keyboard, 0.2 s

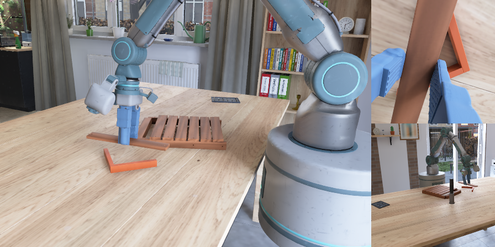R -164 334 832, -6 99 -14, -28 -15 -95, 34. Base. Camera 405, 1 32 95, 100 -3 0

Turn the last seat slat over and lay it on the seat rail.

> d7 r8 w29 i1 q12 x10
